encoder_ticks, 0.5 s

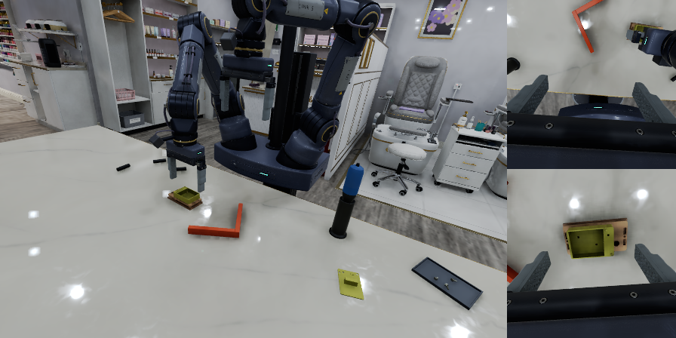R joints -25 44 -4 93 -20 52 38, 477 -49 832, 1 0 -100, -5 -100 0, 110. L joints -24 19 4 82 -19 89 30, 431 112 1066, 0 0 -100, 0 -100 0, 110. Torso joints 430. Base. Camera 934 430 1192, -79 -44 -43, -52 85 8
1769,2543,2008,3109,1816,2644,2486,110,1772,2262,2093,2985,1833,3058,2391,110,430,0,0,2048

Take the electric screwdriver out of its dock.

1757,2503,2015,3083,1828,2711,2475,110,1772,2262,2092,2985,1833,3058,2391,110,430,0,0,2048
